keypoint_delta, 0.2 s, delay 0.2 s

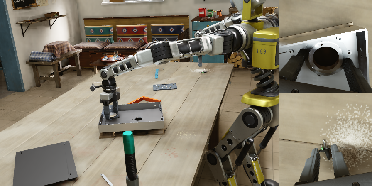R 382 584 2086, 0 100 0, 0 0 100, 22. L -180 600 1371, -2 100 1, 42 0 91, 69. Base. Camera 647, -3 34 94, 100 7 0

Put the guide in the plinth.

R502503496500500500498500500 L508456506502500500497500502 B500500500
